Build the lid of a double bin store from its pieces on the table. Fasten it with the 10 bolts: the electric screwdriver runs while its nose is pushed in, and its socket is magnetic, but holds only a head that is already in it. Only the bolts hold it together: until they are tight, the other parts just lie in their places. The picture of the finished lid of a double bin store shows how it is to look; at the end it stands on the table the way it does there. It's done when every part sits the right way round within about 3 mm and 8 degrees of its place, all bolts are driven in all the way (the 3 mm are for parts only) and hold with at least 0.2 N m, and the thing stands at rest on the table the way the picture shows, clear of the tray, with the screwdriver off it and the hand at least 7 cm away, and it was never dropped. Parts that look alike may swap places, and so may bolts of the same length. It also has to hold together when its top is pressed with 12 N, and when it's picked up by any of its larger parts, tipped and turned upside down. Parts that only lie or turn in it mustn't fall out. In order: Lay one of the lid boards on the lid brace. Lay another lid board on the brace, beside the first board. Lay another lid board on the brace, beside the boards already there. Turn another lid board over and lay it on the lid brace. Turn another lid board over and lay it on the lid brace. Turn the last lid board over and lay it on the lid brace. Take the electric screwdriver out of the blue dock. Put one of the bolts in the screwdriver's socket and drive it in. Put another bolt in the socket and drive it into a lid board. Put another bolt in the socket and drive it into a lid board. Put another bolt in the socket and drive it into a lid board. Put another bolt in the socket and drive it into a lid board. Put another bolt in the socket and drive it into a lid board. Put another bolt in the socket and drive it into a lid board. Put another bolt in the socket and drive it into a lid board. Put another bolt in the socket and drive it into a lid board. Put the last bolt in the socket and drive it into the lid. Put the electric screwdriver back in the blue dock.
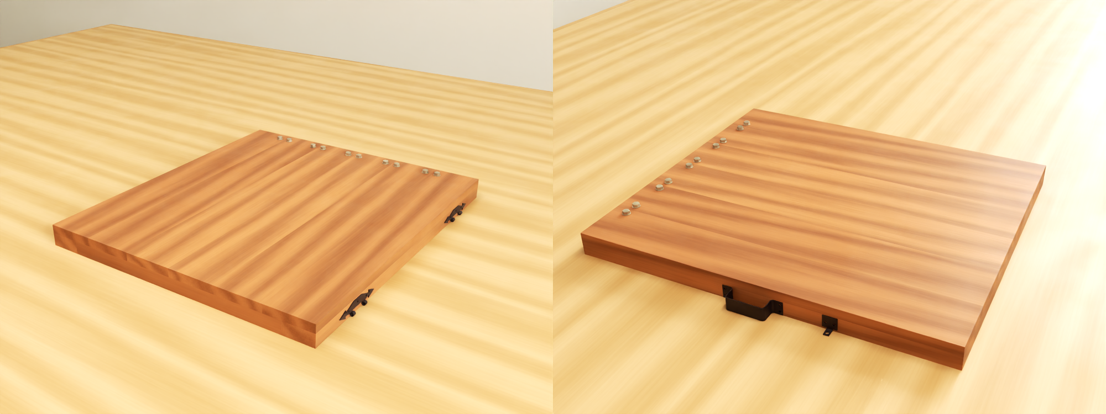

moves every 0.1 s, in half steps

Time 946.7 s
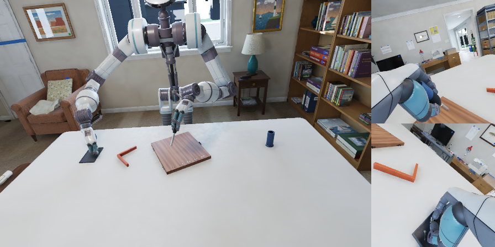C529 R340687512499600500532500405000t524544634i527573635m509555593e313604644 L474644501466588465506539592021t521463653i533420655m509424654e568644626

R498500509
R496498511
R496500511
R496500511
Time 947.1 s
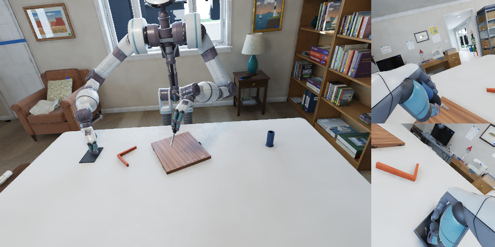C529 R340687514499600500532500405000t524544634i527573635m509555593e312603646 L474644501466588465506539592021t521463653i533420655m509424654e568644626

R497500513
R496500511
R496500511
R496500511
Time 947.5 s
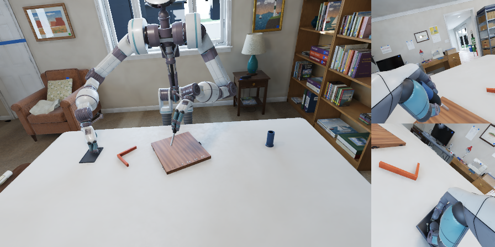C529 R339687517499600500532500405000t524544634i527573635m509555593e312601648 L474644501466588465506539592021t521463653i533420655m509424654e568644626

R496500511
R496500511
Lt503468488
hold
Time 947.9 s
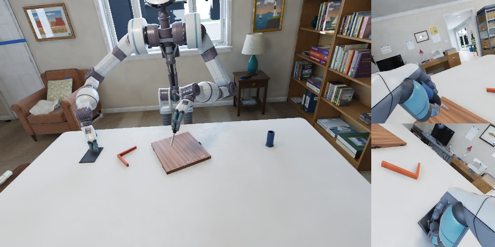C529 R338687518499600500532500405000t524544634i527573635m509555593e311600649 L474644501466588465506539592021t521463653i533420655m509424654e568644626

R500496502
R500492502
R500488500 Lt505468488
R500488500
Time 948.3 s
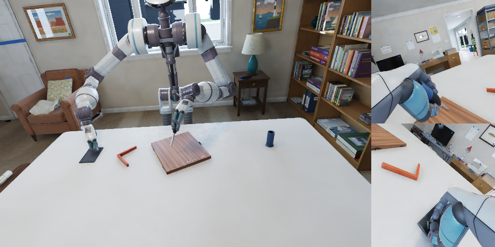C529 R338685518499600500532500405000t524544634i527573635m509555593e310599650 L474644501466588465506539592021t520463653i533420655m509423654e568644626

R496490499
R491494498
R489494496
R491494496
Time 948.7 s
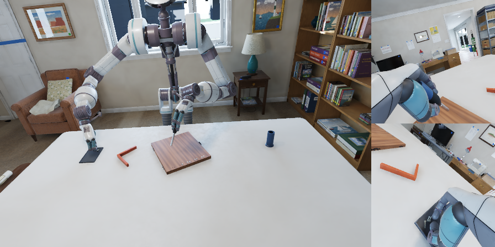C529 R337684518499600500532500405000t524544634i527573635m509555593e309598649 L474644501466588465506539592021t520463653i533420655m509423654e568644626

R491494496
R489496496
R489496496
R491496498
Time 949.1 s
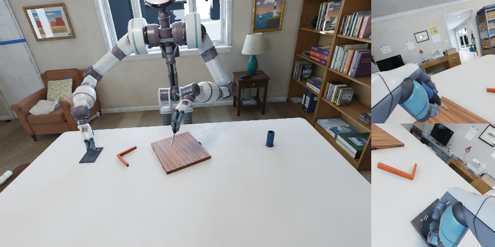C529 R334683517499600500532500405000t524544634i527573635m509555593e309597649 L474644501466588465506539592021t520463653i533420655m509423654e568644626

R491496498
R491496498
R489494496
R489494496
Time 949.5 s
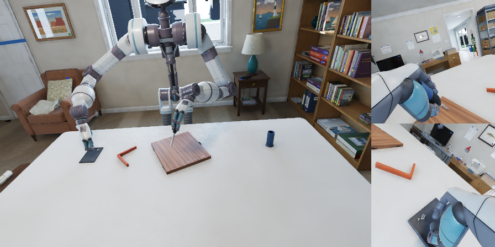C529 R332682516499600500532500405000t524544634i527573635m509555593e308596648 L474644501466588465506539592021t520463653i533420655m509423654e568644626

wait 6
Li497522492
hold
hold
Lt506468488
hold
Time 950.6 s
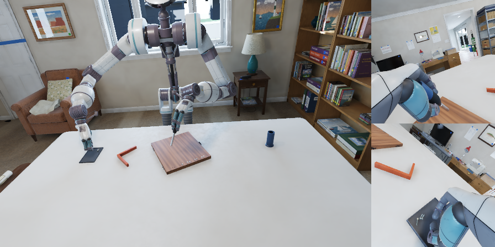C529 R332682516499600500532500405000t524544634i527573635m509555593e308595648 L474644501466588465506539592021t521463653i533420655m509424654e568644626

hold
hold
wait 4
Lt504468488
hold
